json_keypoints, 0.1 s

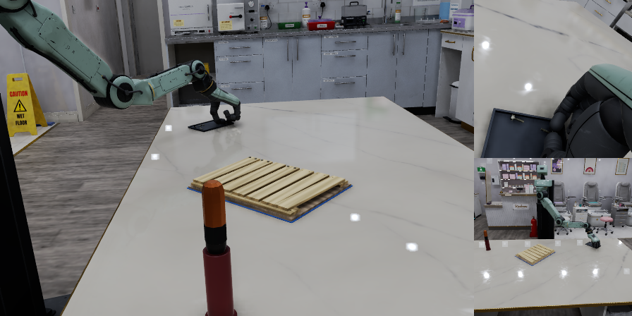R 421 686 2, -6 14 -99, 83 55 3, 0, tips 22 45 129, 25 68 130, 8 53 89, -13 48 80. Base. Camera 870 -999 445, -23 92 -32, 97 22 -5
{"arm": {"points": [427.8, 669.2, 120.3, 412.8, 680.7, 1.3, 429.5, 691.8, 2.0], "thumb": [22.2, 44.7, 128.9], "index": [24.6, 67.8, 130.5], "middle": [8.0, 52.6, 89.4], "ring": [-13.3, 48.5, 79.7]}, "base": [0.0, 0.0, 0.000]}

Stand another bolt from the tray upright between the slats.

{"arm": {"points": [424.3, 670.3, 120.1, 411.0, 682.2, 1.1, 428.3, 692.2, 1.8], "thumb": [21.8, 44.5, 128.9], "index": [24.5, 68.0, 130.6], "middle": [7.9, 52.7, 89.6], "ring": [-13.3, 48.5, 79.8]}}
